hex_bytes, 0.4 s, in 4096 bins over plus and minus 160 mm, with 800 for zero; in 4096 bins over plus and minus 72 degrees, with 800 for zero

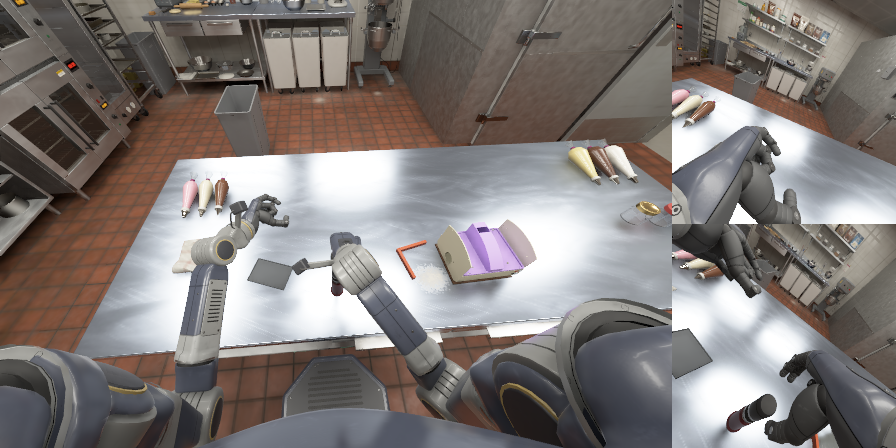R 4 562 293, -4 100 6, -8 -6 99, 63, tips 15 8 124, 24 86 125, 6 86 125, -10 40 66, -21 39 60. L -150 509 427, 76 49 42, 49 0 -87, 32, tips 15 -14 108, 16 -79 109, 6 -44 74, -10 -41 66, -22 -39 59. Base. Camera 802, 0 80 59, 100 0 0

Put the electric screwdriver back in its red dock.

done
